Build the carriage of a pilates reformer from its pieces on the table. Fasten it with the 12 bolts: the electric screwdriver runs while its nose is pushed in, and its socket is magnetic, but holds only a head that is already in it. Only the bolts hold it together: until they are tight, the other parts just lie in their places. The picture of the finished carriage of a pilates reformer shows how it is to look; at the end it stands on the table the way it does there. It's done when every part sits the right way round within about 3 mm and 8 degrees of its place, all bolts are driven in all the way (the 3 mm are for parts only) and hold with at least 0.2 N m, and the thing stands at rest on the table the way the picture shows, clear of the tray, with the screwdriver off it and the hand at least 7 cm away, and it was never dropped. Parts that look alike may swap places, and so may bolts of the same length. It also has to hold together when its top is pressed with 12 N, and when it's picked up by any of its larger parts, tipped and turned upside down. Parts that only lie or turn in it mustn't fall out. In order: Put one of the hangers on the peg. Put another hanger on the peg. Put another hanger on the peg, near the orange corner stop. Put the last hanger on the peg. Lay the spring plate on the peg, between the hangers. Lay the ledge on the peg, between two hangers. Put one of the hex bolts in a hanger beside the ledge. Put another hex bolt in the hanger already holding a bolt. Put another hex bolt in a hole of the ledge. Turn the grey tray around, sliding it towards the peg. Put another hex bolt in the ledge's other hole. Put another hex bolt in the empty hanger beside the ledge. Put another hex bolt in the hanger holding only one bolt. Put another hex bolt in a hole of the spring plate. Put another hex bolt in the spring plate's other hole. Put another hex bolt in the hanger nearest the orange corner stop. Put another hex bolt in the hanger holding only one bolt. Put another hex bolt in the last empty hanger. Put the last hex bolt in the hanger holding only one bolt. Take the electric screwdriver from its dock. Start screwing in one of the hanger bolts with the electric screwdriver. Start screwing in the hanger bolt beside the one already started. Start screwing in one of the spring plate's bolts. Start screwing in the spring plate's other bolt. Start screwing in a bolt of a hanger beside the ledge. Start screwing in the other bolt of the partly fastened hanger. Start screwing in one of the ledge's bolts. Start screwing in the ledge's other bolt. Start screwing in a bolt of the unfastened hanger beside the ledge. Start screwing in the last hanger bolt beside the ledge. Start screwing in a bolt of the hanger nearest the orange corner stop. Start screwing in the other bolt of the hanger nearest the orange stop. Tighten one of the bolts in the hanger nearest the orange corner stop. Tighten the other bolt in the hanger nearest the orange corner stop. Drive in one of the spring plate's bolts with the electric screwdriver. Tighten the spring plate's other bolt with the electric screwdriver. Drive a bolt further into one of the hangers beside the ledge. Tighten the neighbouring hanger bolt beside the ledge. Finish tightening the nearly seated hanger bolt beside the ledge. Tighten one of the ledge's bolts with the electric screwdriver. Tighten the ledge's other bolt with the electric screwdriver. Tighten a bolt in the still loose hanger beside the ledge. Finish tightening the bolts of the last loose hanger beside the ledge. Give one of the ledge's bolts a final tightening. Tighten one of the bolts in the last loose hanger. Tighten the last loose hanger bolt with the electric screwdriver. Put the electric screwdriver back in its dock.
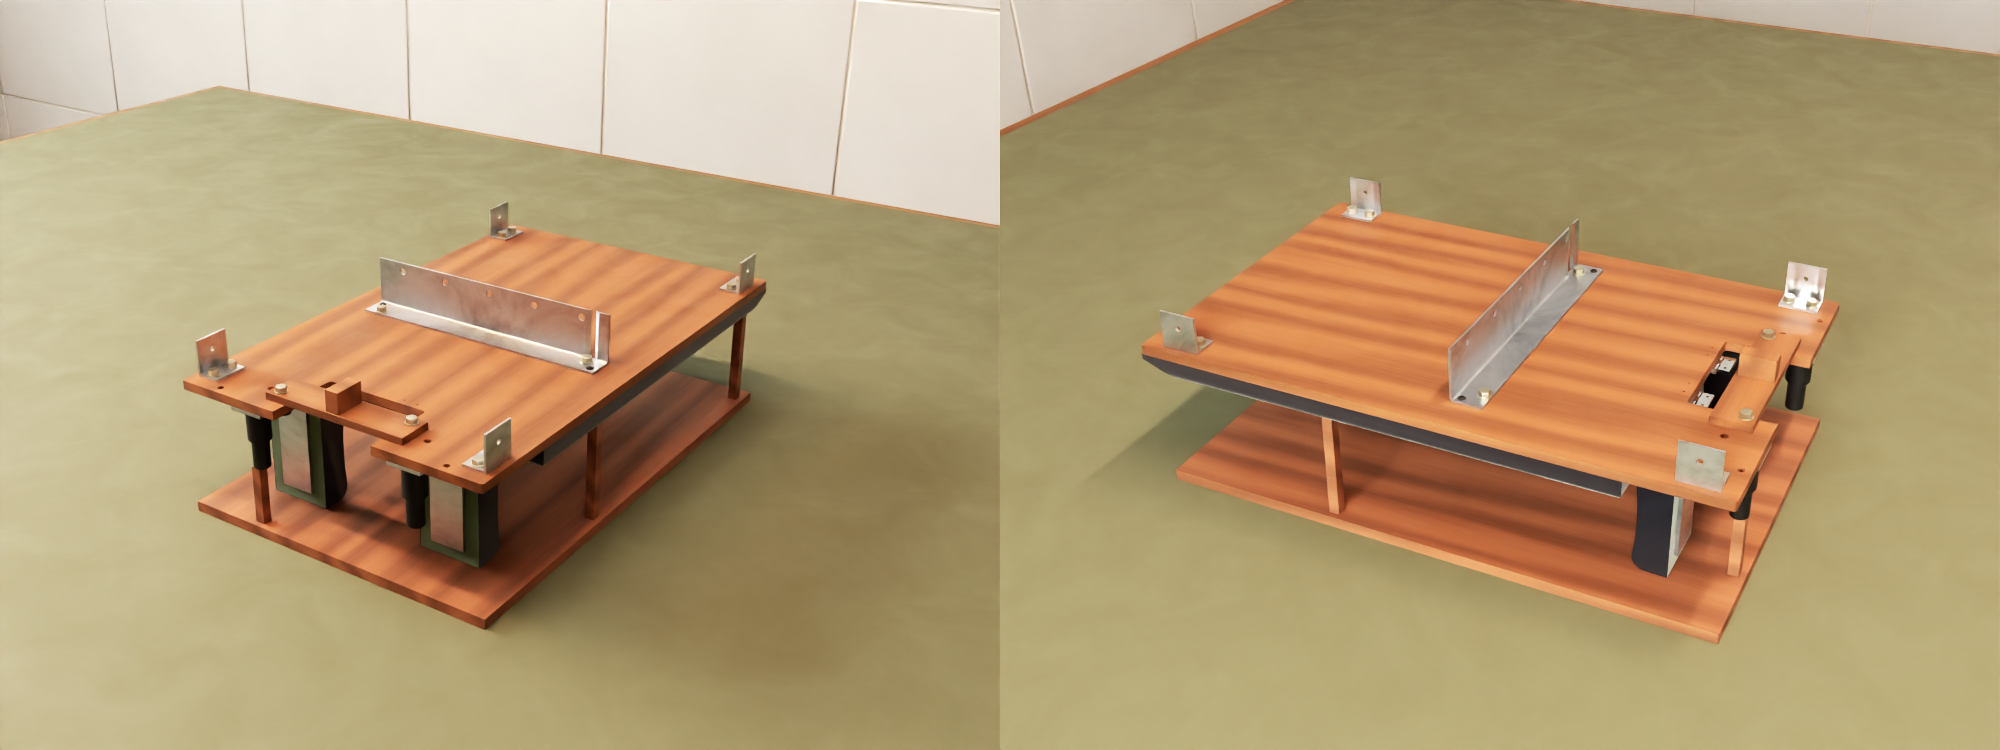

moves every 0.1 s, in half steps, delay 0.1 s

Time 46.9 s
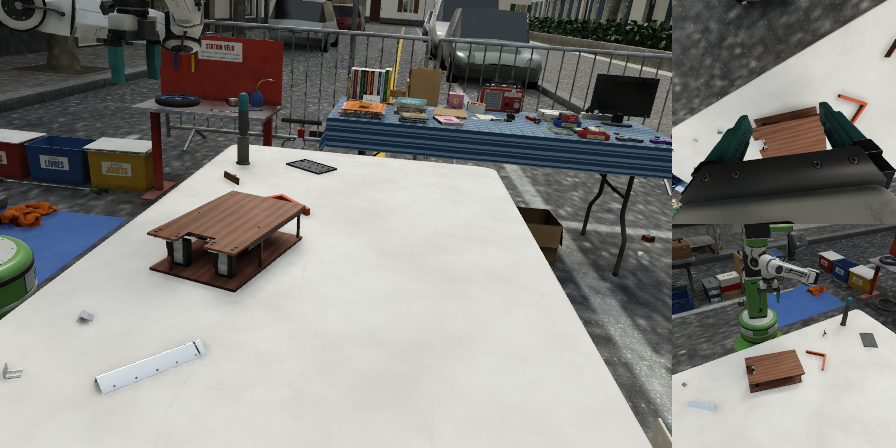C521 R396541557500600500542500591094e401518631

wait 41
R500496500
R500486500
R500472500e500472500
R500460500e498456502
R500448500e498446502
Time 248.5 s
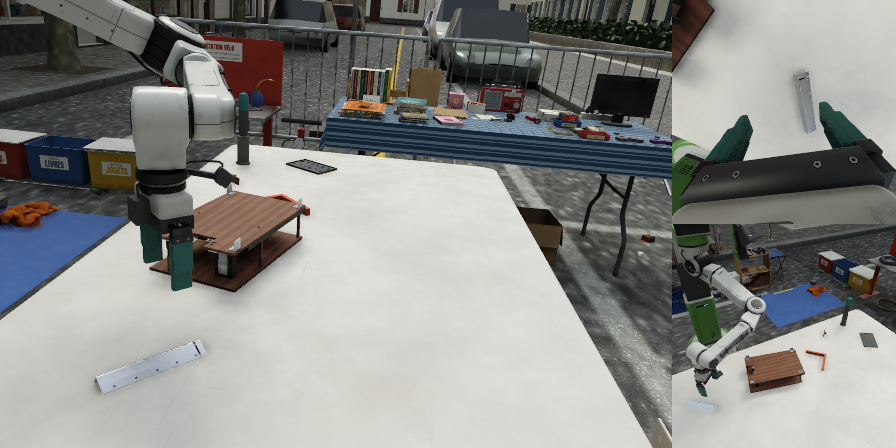C521 R443593434500600500561500421094e427520516

R498500439e518498442
R499500459498504500500
R499500480
R499500494500502500500
hold
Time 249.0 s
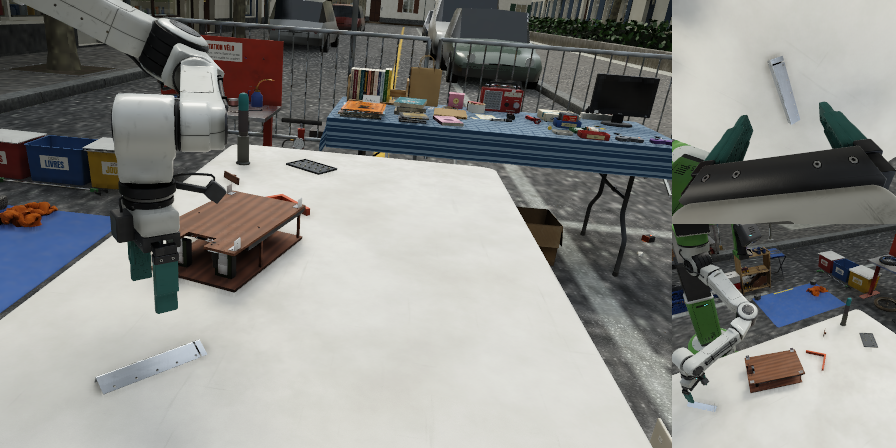C521 R443593422500600500558500418094e431520502

hold
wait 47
R500500500500500500462
R498510500502498502500
R498522502507496505500
R496540501513494508500
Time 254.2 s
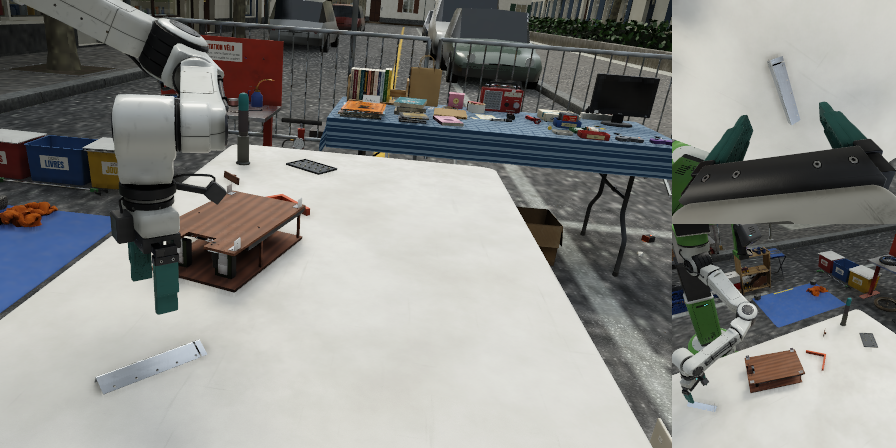C521 R443594422499600501558501418094e431520502

R492556501516492513500
R490566500518490515500
R490564500518490513500
R492548501514492511500
R494532501511496508500
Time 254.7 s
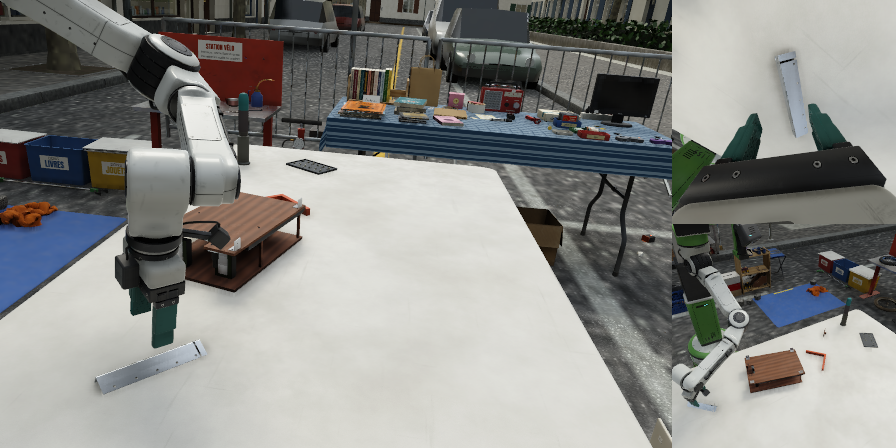C521 R441607422488598513562518424066e429527490

R498516502506498503500
R498504500
hold
hold
hold
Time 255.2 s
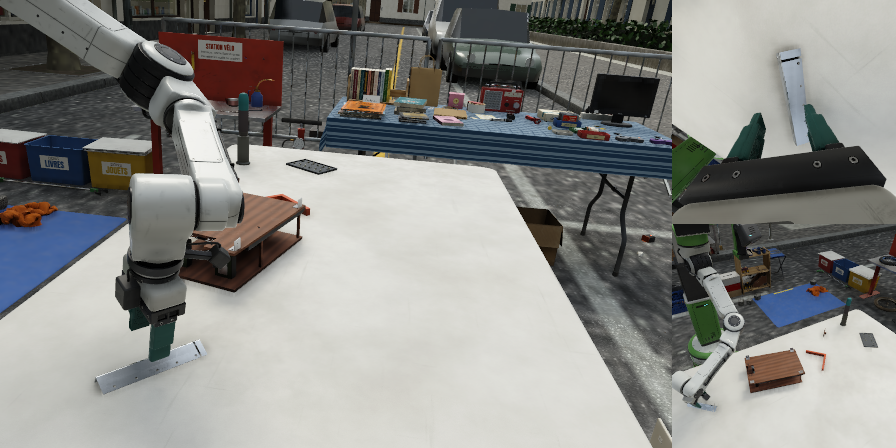C521 R440613422483597519564526427056e428529486

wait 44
R500500498500500500475
R505504495
R510510490
R513516486
R513520484
R511520486500502500500
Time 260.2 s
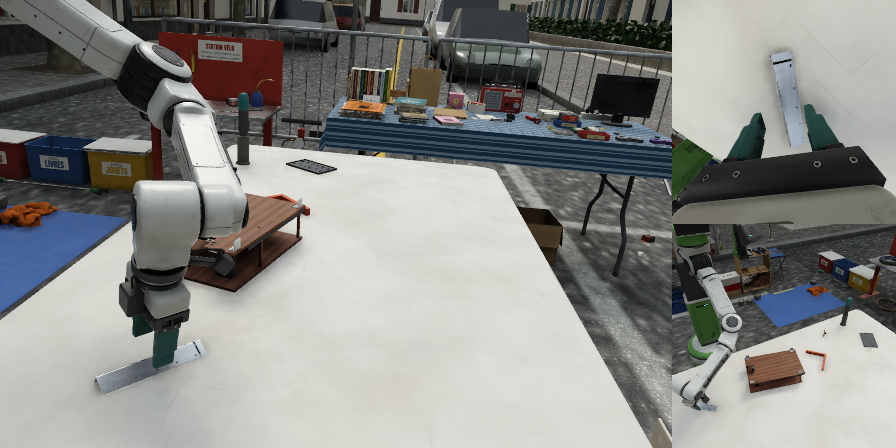C521 R442615420483597519564526427056e428529482

R508516489
R505512495
hold
R500502500
hold
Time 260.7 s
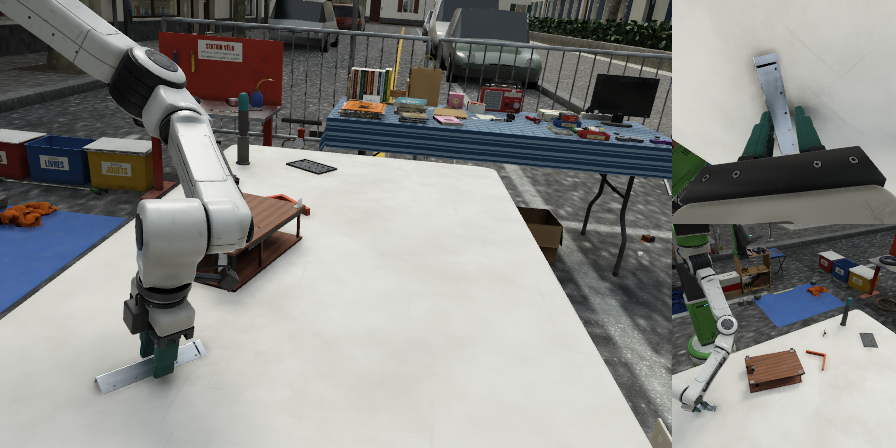C521 R444619418483597520563526427031e427531477

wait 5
R500502500
R500504500
R500504500
R500504500
hold
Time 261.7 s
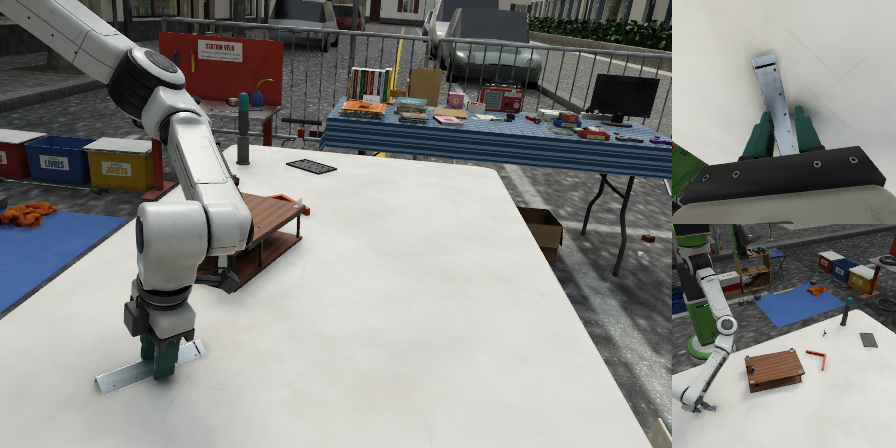C521 R444620418483597519563526427031e427531477

R498502500
R498504500
R500506500
R500500500
hold
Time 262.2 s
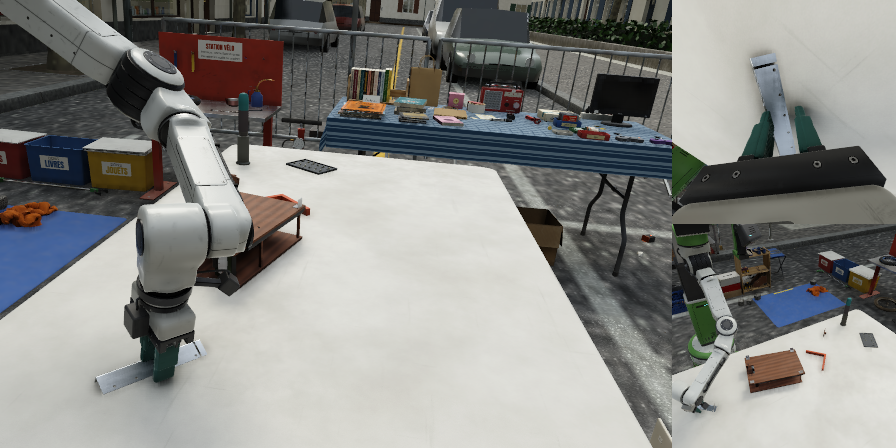C521 R444621418483597520563526427032e426531477

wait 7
R500504500
R500510500
R500512500
R500512500500500498500
hold
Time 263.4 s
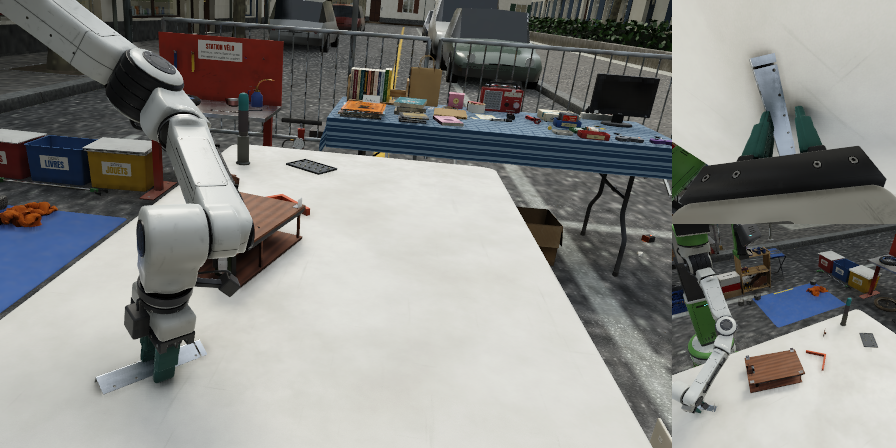C521 R444621418482596520563527427032e426531476

R498510502
R497510504
R495510505
R493508507496500497500
R490508510495500495500
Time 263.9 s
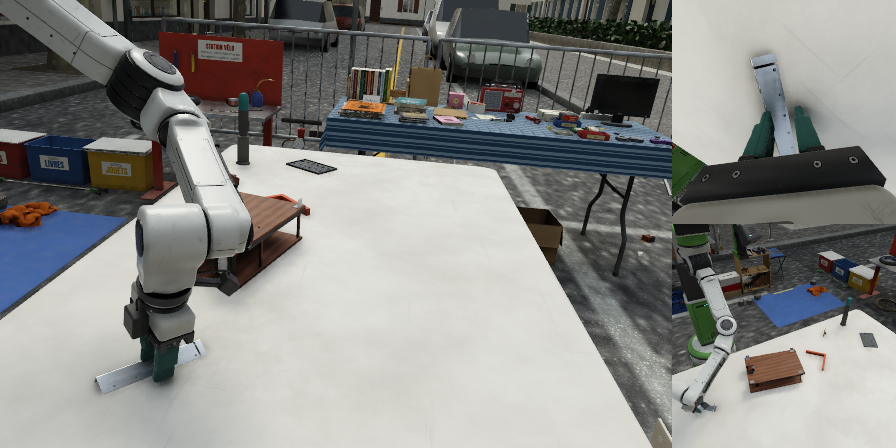C521 R444621418483597520563526427030e426531477

R490506512493500493500
R487504514492500490500
R490506512490500490500
R490506510490500490500
R492508511490500490500
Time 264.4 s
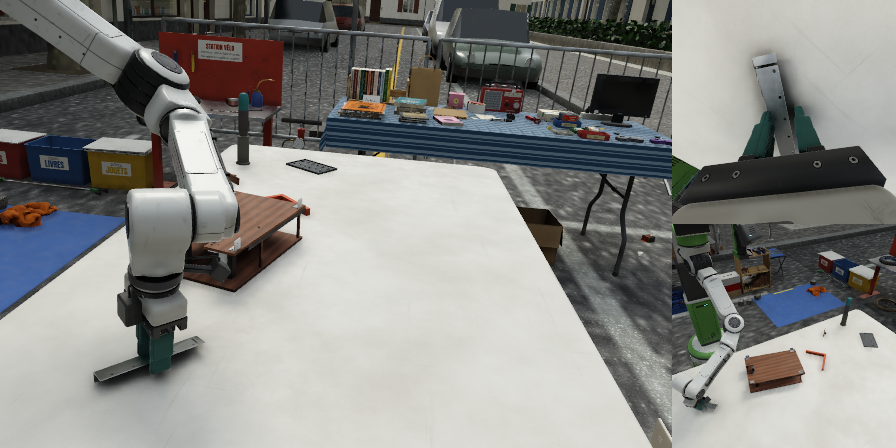C521 R442619420490599512565515425031e426532486

R492508509490500490500
R494508509490500490500
R495506507488500490500
R495506507489500492500
R492504509493500495500
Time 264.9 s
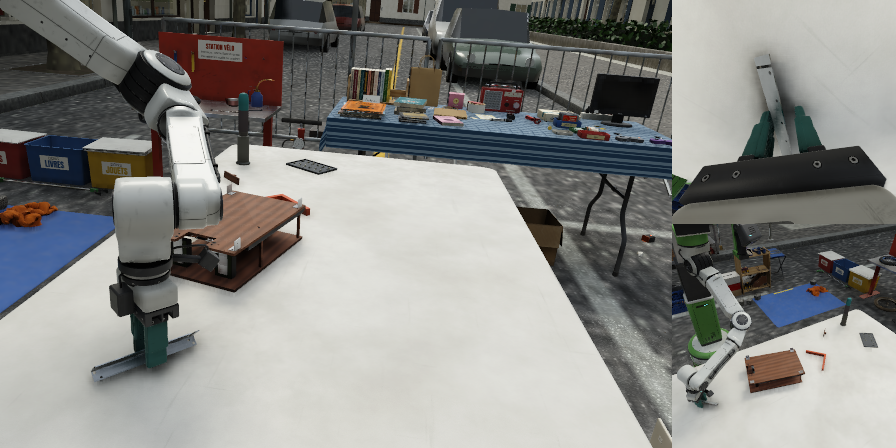C521 R440619422498600503566504425031e424533496

R492500509
R492498511
R495498507
hold
hold
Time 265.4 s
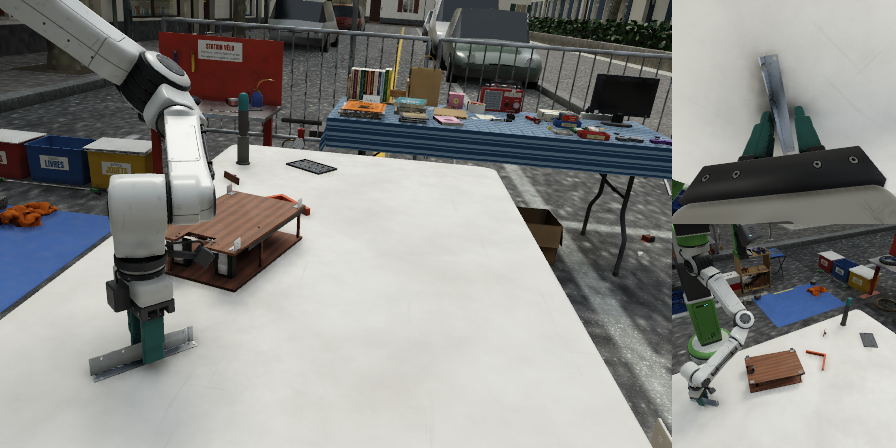C521 R439620424500600500566500424031e423534501

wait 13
R498498500500500500525
R498496502
R497494506
R492494509
R490496510
R493498507
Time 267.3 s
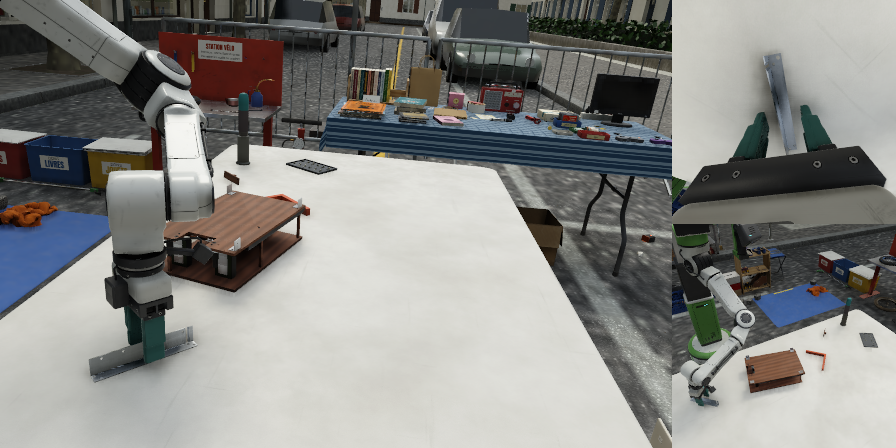C521 R438619425500600500566500425051e423534502

hold
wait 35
R500500500500500500474
R500502500500502500500
hold
R498502500500502500500
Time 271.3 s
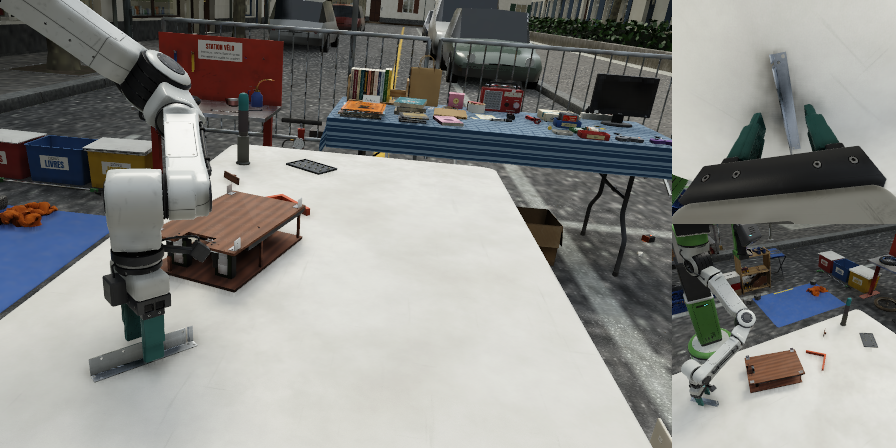C521 R437619426500600500565500424056e422534503

R498504500500504500500
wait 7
R500500500500500500470
hold
hold
hold
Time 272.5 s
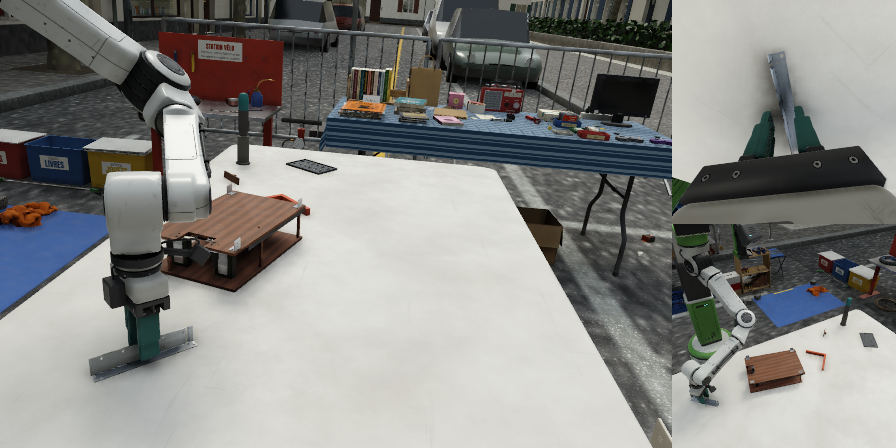C521 R437620426500600500564500423030e422534503

hold
hold
hold
hold
hold
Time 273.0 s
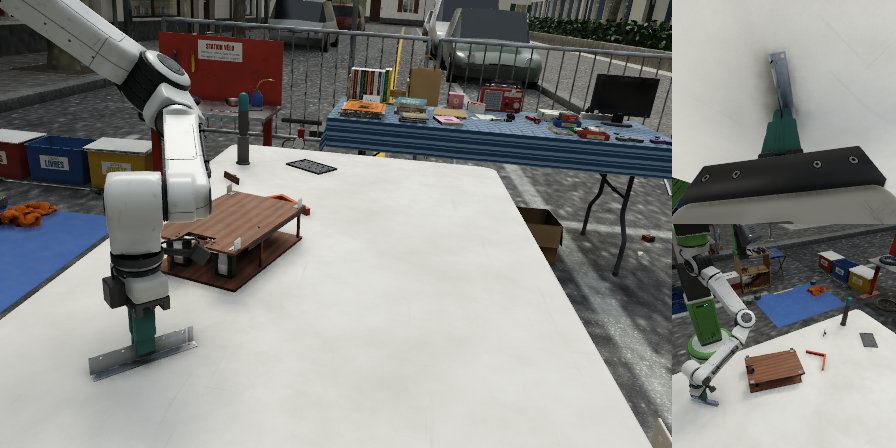C521 R437620426500600500564500423001e422534503

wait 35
R500494500
R500490500
R500478500
R500464500500498500500
R501456506500490500500e512478514
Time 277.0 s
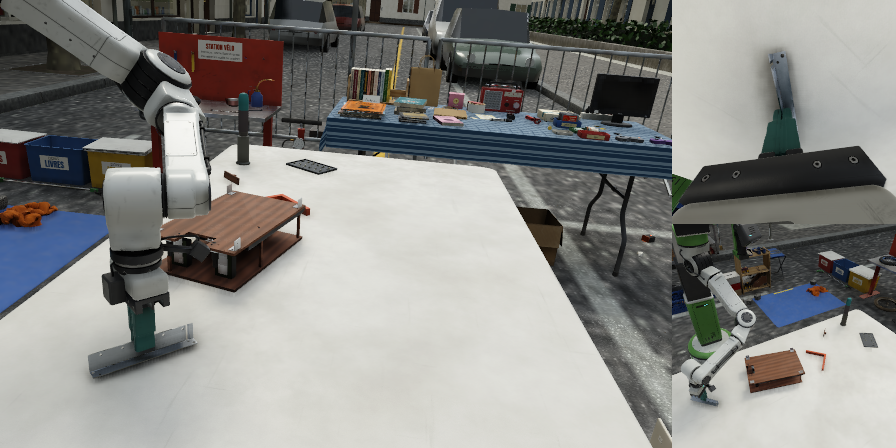C521 R437617426500600500564500423000e423533503

R502456513500480500500
R504464521500468500500
R505476531500454500500
R506486538500442500500
R507492542500438500500
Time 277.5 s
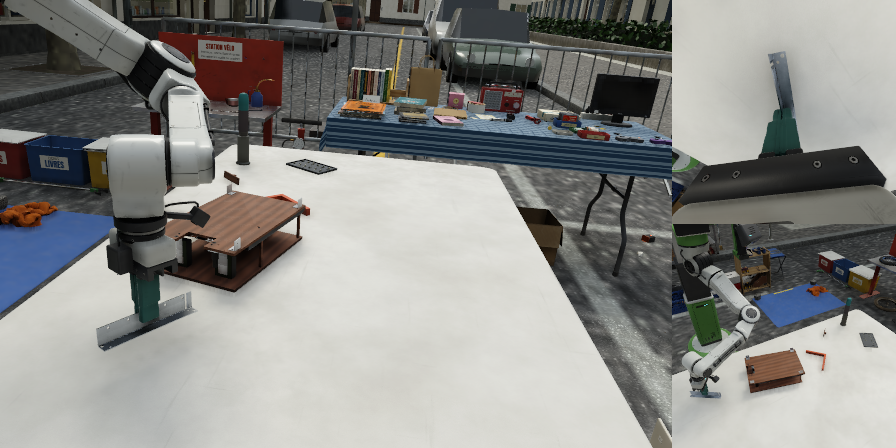C521 R437608429500600500577500436000e423531510

R507492542498436500500
R507492542498436498500
R505492539500438500500
R503494541500438500500
R505494541500436500500e466514531
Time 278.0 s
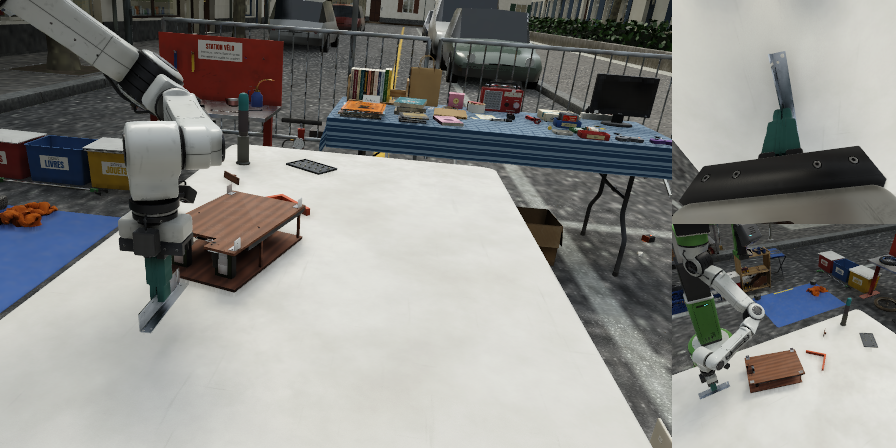C521 R439606441501600499600498490000e414536521

R507494542500436500500
R507492542500436500500
R505492541498436500500
R505490541498436500500
R505492541500438500500
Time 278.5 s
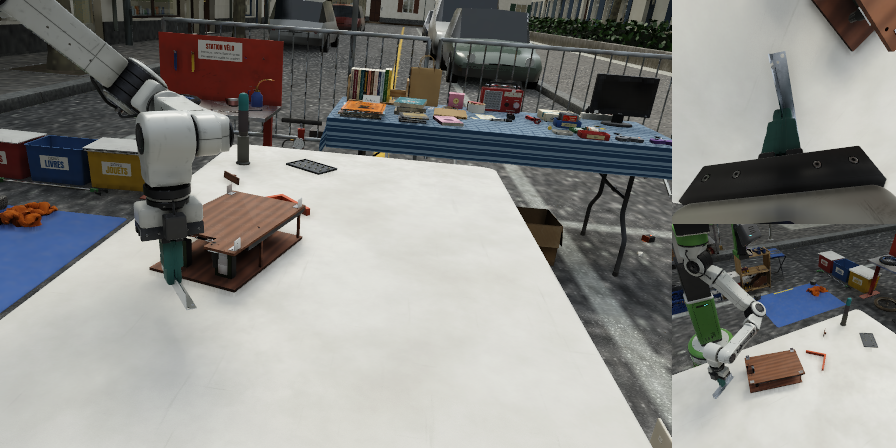C521 R441604453502600499584499554000e403541528

R505490541500438500500
R505486539500436500500e467516515
R505476539500436502500
R507464540500438502500
R507456540498438500500
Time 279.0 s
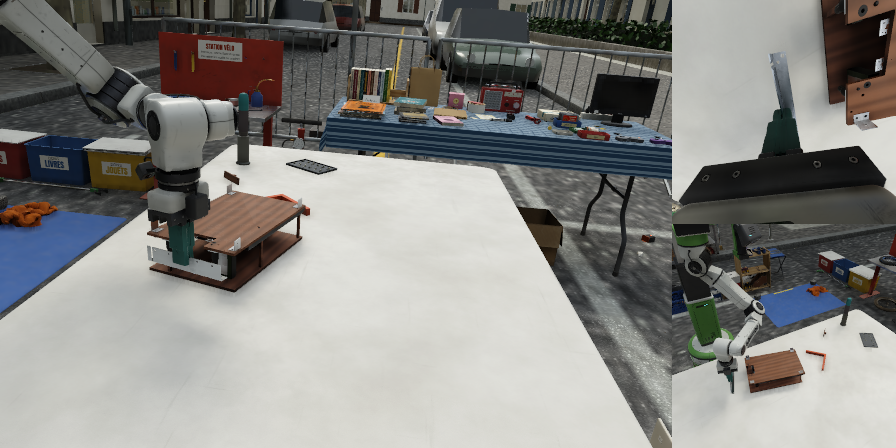C521 R442601463502600499544500590000e394546532

R505454539498436500500e487494518
R507460540500436500500e506470534
R507468540500436500500e508466536
R507484540500436500500e496474532
R507500542498436502500e480494519
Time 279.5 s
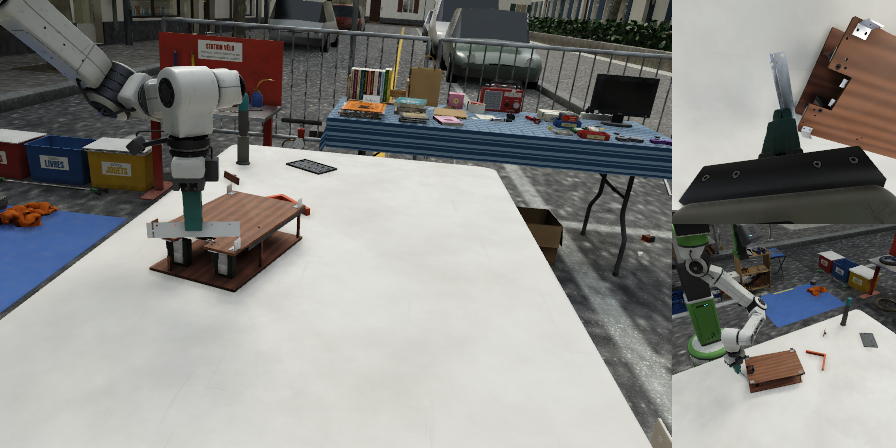C521 R445589475503600500480501598000e391543539

R507512544498438502500
R505516543500438500500
R505512531500454500500
R502504513500478500500
R500500502
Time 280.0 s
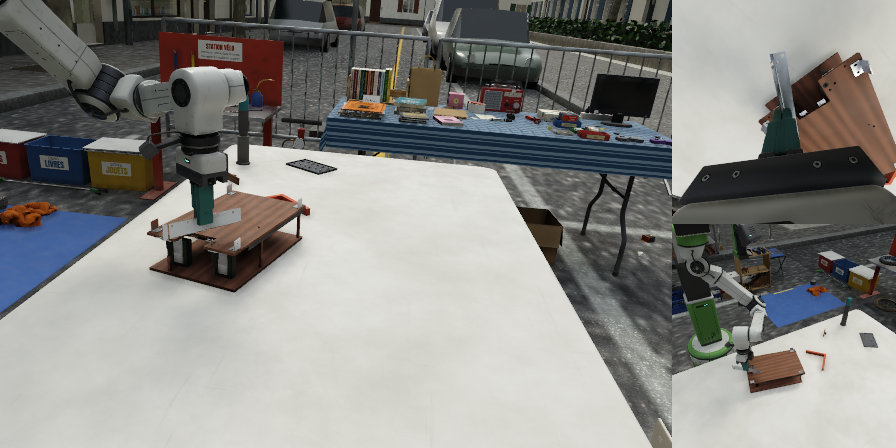C521 R446591485503600500434502575000e384546540

hold
hold
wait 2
R501498508500488500500
R502498525500464500500e490496508
R506496536498444500500e489490516
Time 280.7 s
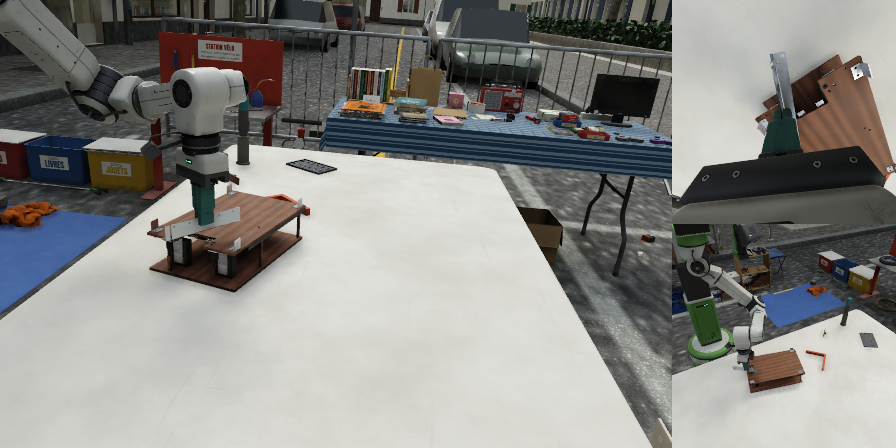C521 R446592486503600500429502571000e383546540

R507496540498436500500e486498512
R505498539498436502500e487496514
R505502539498436502500e486498510
R507502542500436500500
R505502541500436500500e481514493
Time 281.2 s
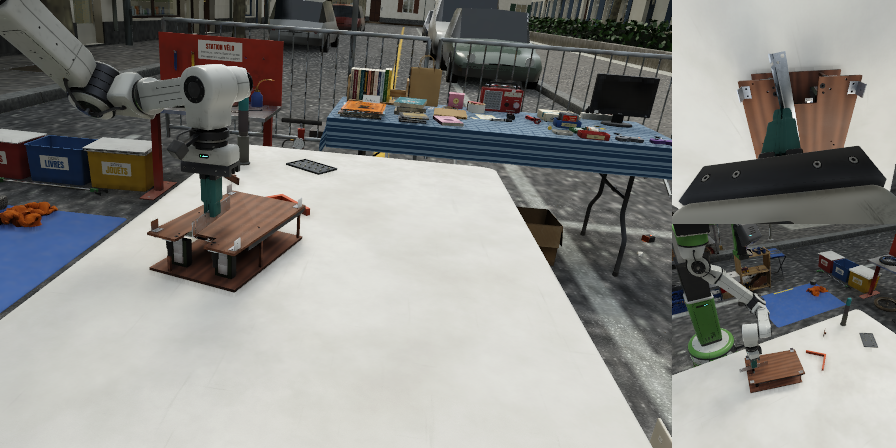C521 R448592497502600500402502519000e379545544

R503496539500438500500e488498508
R505490539500438500500e492494511
R506490538500436500500
R504496537500436502500e488512490
R505500539500436502500
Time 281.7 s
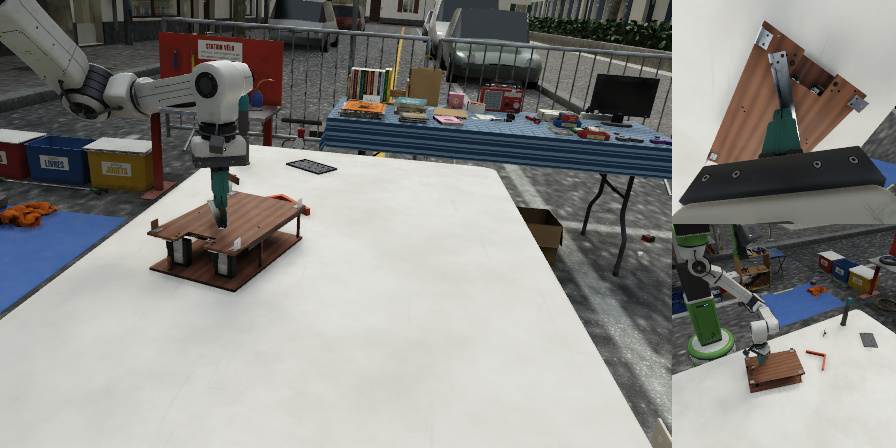C521 R450591507502600501406502465000e375547543

R505502541500436500500
R504506537500438500500e490516488
R504506533500444500500
R505506529500452502500
R504502523500464502500
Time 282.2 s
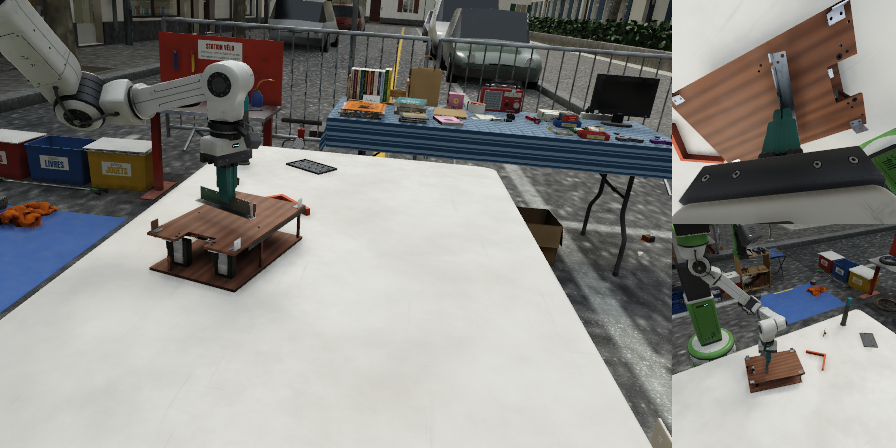C521 R451592518501600500446501416000e373551540

R502498513500478500500
hold
R500500500
hold
hold
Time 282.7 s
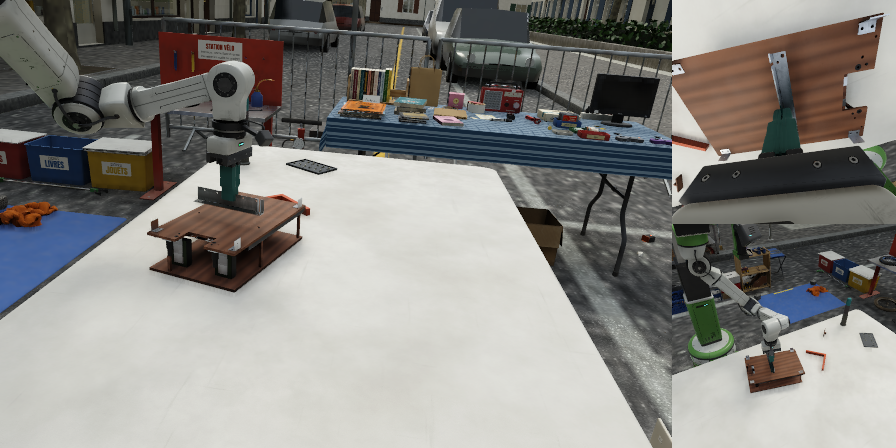C521 R452592521500600500463500407000e372552538

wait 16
R500504500
R502512502e498500502
R502522502
R502526500
R500522500
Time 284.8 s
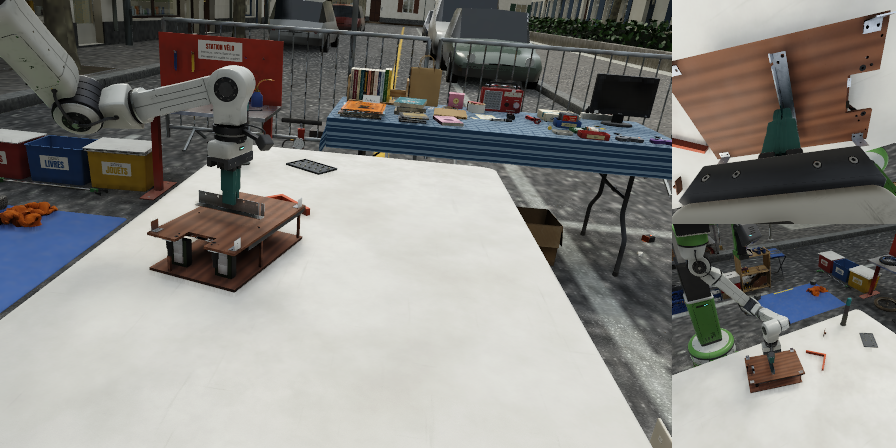C521 R452594522500600500462500407000e372552538

R500516502
R500510502
R500506500
R500506500
hold
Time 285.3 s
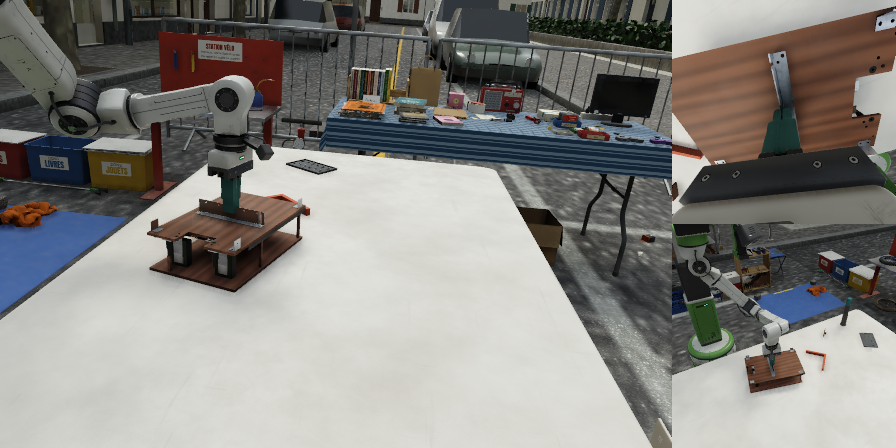C521 R452599522500600500462500407000e371554537

R500506500
hold
hold
hold
hold
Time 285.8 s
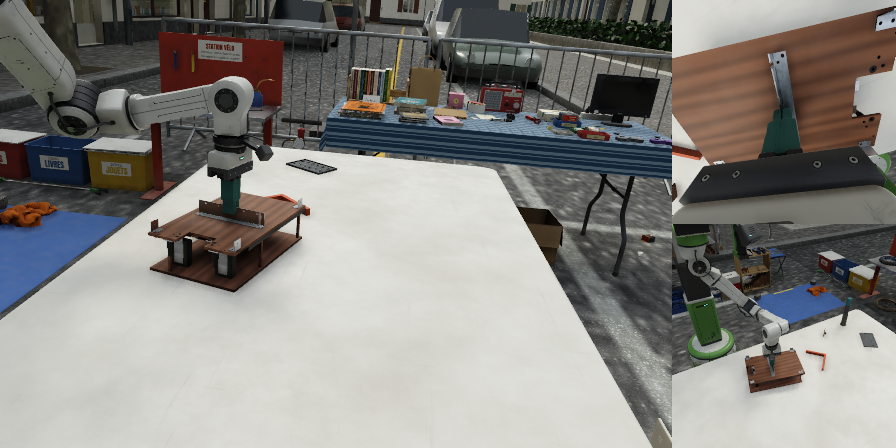C521 R452599522500600500462500407000e371554537

hold
hold
hold
hold
R500504500502500500514
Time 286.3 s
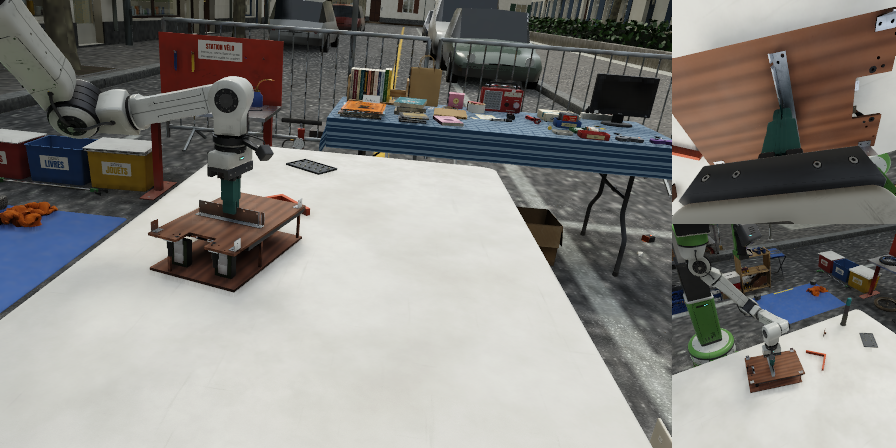C521 R452599522500600500462500407000e371554537

R500504500502500500512
hold
hold
hold
hold
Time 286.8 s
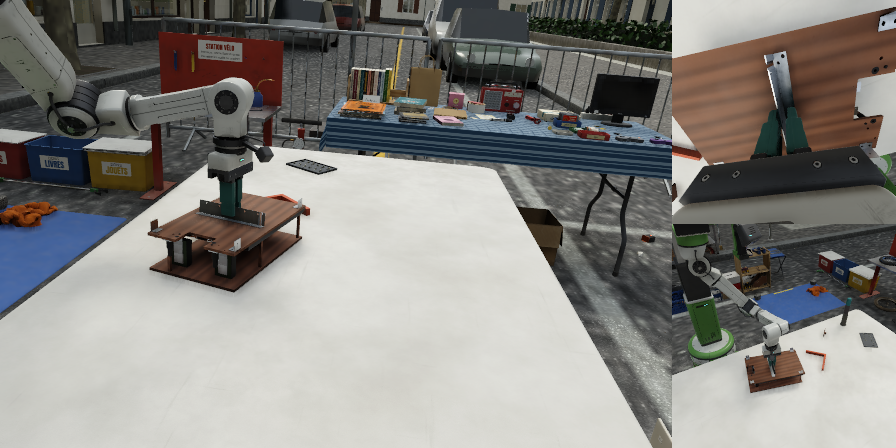C521 R452600522500600500462500407012e371554537

R498498500
R498492500
R498486500
R500478500e506490511
R500470500500500500540
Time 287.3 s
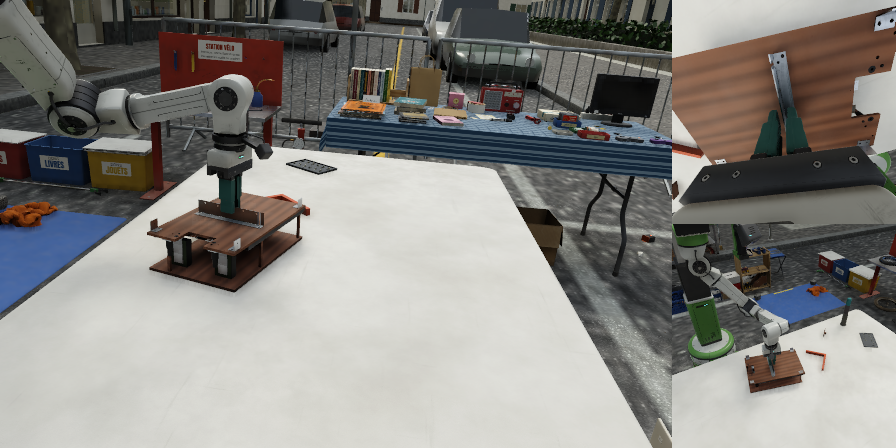C521 R452598522500600500462501407012e371554537

R500466500500500500540
R500466500500500500540
R500472502500500502540
R500482502500500502540
R500492500500500500540
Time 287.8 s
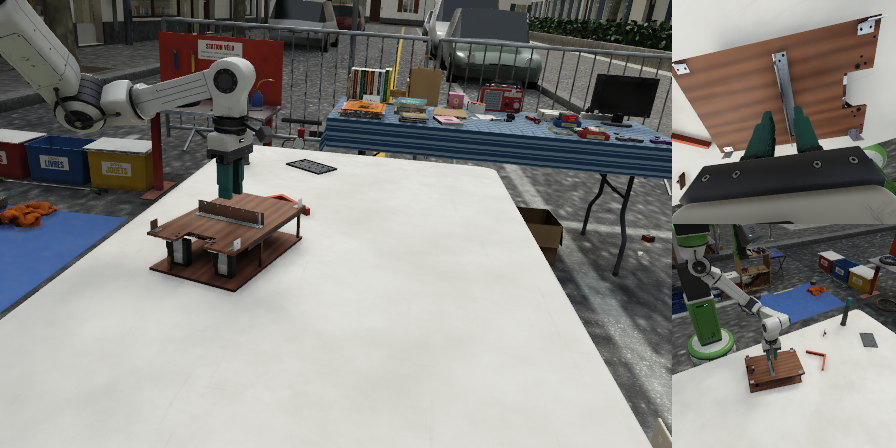C521 R452590522500600500462500407033e373551539

R500496500500500500533
hold
hold
hold
hold
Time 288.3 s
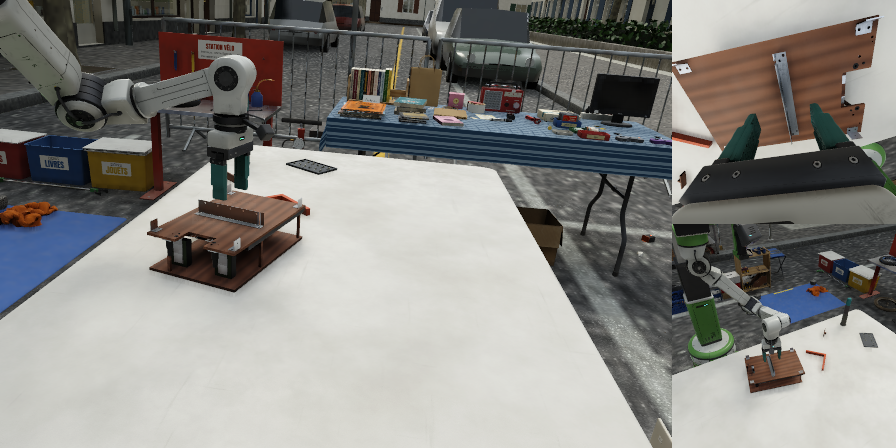C521 R452589522500600500462500407070e374551540

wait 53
B500503500
B500507500
B500512500
B500517500
B500522499
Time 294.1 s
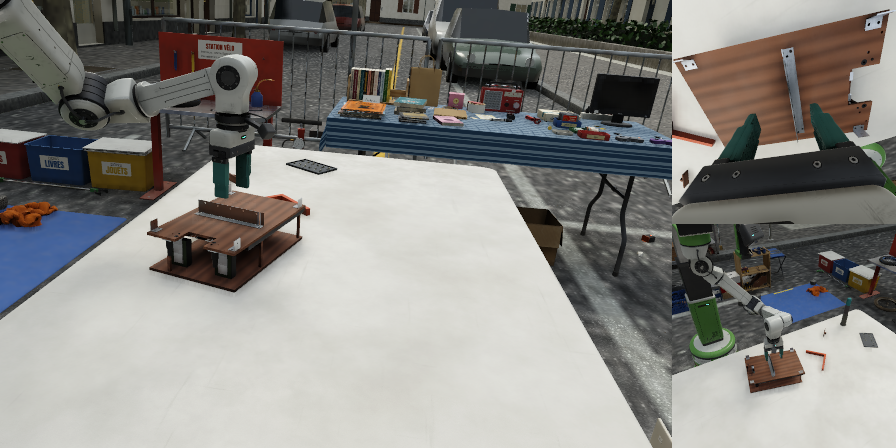C521 R452589525500600500462500407070e374551543

B500526499
B500531500
B500535500
B500539499
B500543499
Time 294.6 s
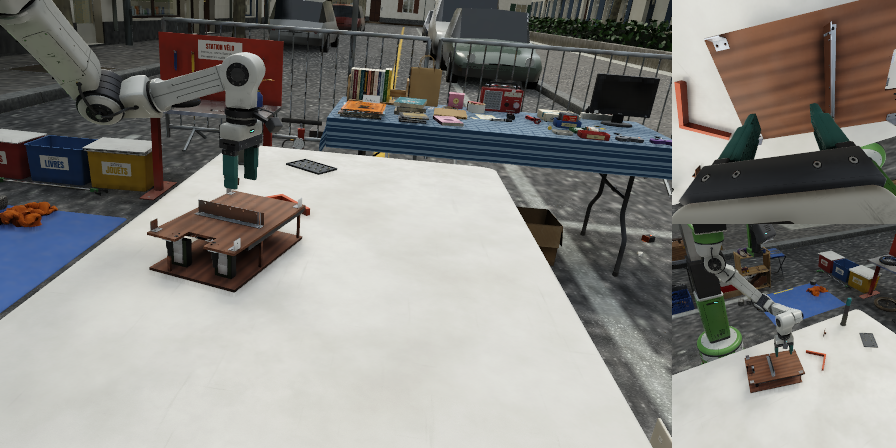C521 R455589543500600500462500407070e376551558

B500546499
B501549499
B501551499
B500553499
B500555499
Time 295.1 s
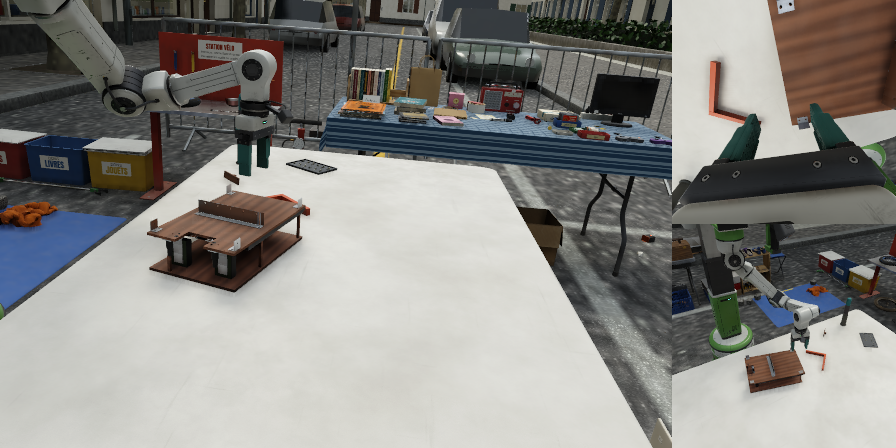C521 R458589569500600500462500408070e379551584

B500556499
B500556499
B500556499
B500557499
B500556499
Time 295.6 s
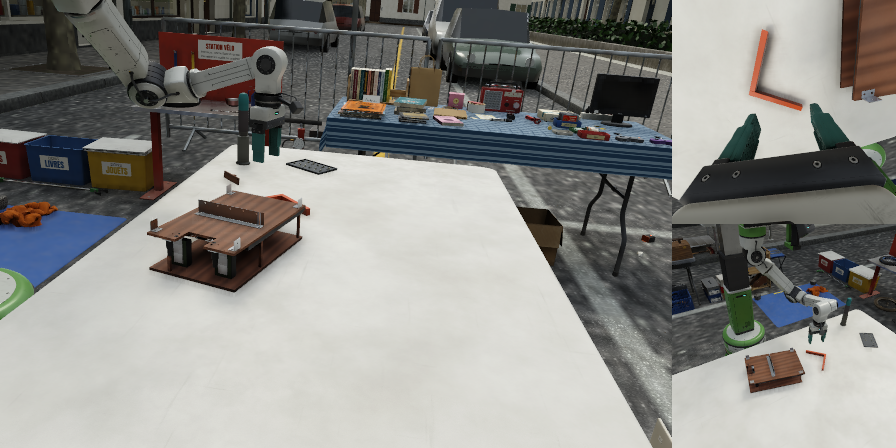C521 R462589599500600500461500408070e384551614

B500554499
B501552499
B501551499
B500548499
B500545499
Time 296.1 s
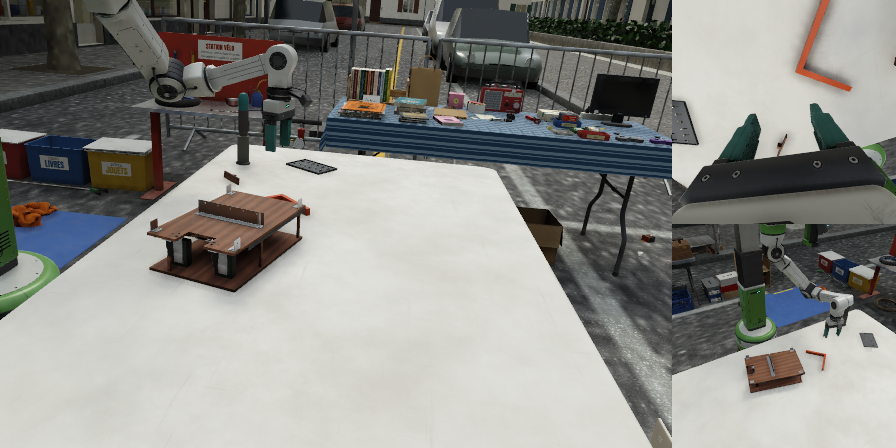C521 R467589628500600500461500408070e388551644

B500542499
B500538500
B500534500
B500530499
B500525499
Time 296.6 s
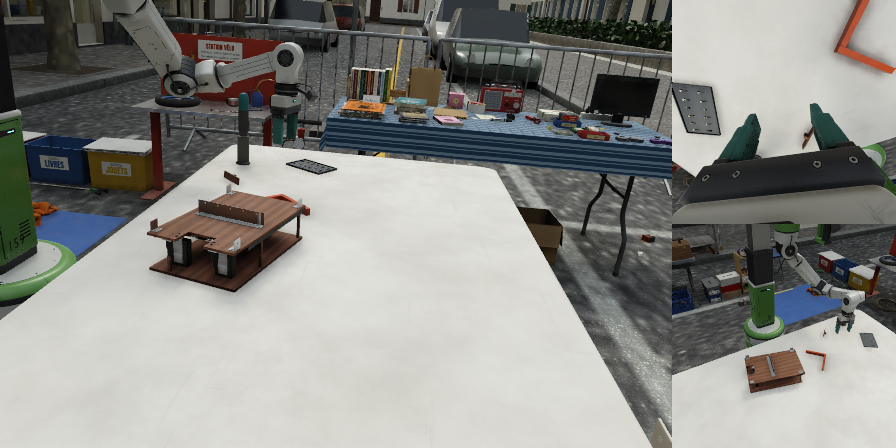C521 R469589647500600500461500408070e391551666

B500520500
B500516500
B500511500
B500506500
hold
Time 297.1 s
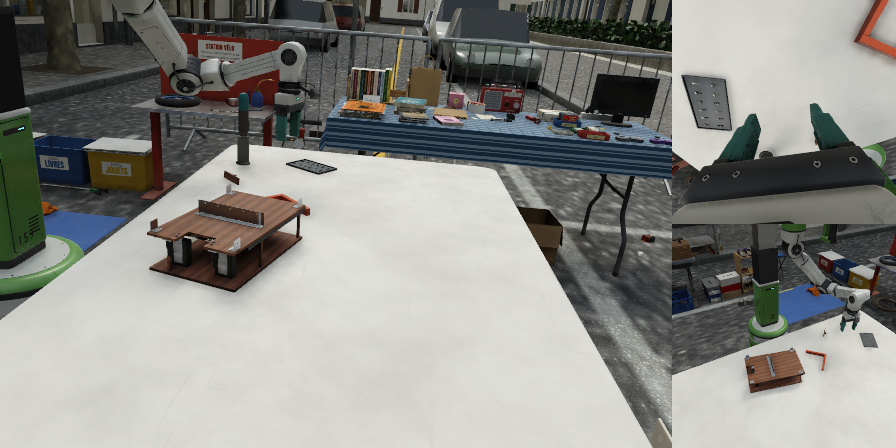C521 R471589657500600500461500408070e392551676

hold
hold
hold
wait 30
R494502499500502500524
R484506497500508500500
